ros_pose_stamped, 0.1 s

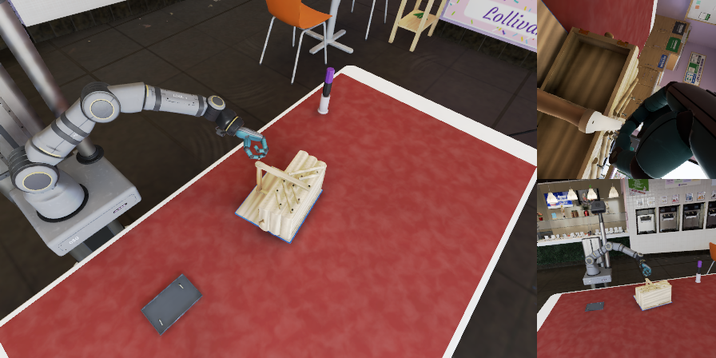R 426 506 183, 71 -41 -57, 50 87 0, 0, tips 15 34 90, 16 44 91, 6 36 59. Base. Camera 892 18 946, -40 46 -79, 74 67 1
pose: {position: {x: 0.4264, y: 0.5059, z: 0.1833}, orientation: {x: 0.229, y: 0.856, z: -0.122, w: 0.448}}
gripper: {position: 0.0000}
thumb: {thumb_x: 0.0146, thumb_y: 0.0336, thumb_z: 0.0901}
index: {index_x: 0.0159, index_y: 0.0440, index_z: 0.0911}
middle: {middle_x: 0.0056, middle_y: 0.0363, middle_z: 0.0586}
base: {forward: 0.0000, left: 0.0000, turn_left: 0.000}

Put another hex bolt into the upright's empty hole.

pose: {position: {x: 0.4255, y: 0.5069, z: 0.1838}, orientation: {x: 0.226, y: 0.841, z: -0.127, w: 0.475}}
gripper: {position: 0.0001}
thumb: {thumb_x: 0.0146, thumb_y: 0.0346, thumb_z: 0.0897}
index: {index_x: 0.0158, index_y: 0.0430, index_z: 0.0904}
middle: {middle_x: 0.0056, middle_y: 0.0363, middle_z: 0.0589}
base: {forward: 0.0000, left: -0.0001, turn_left: 0.000}
